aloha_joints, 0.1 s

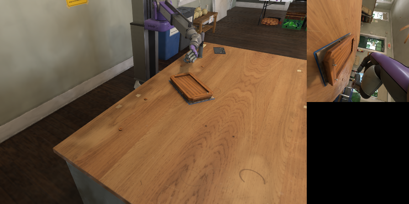R joints 37 81 250 -72 -41 17, 647 -643 121, -39 -78 -49, 85 -51 13, 0, tips 18 36 104, 19 59 104, 7 36 86, -8 31 77, -18 32 69. Torso joints 595. Base. Camera 1205 -1810 698, -47 67 -58, 82 57 -2
[0.647, 1.412, 0.250, -1.261, -0.710, 0.296, 0.00, 0.018, 0.036, 0.104, 0.019, 0.059, 0.104, 0.007, 0.036, 0.086, -0.008, 0.031, 0.077, -0.018, 0.032, 0.069, 0.595, 0.000, 0.000, 0.000]

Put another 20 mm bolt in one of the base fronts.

[0.590, 1.453, 0.239, -1.207, -0.781, 0.461, 0.00, 0.018, 0.036, 0.104, 0.019, 0.059, 0.105, 0.007, 0.036, 0.087, -0.008, 0.032, 0.078, -0.018, 0.032, 0.071, 0.595, 0.000, 0.000, 0.000]
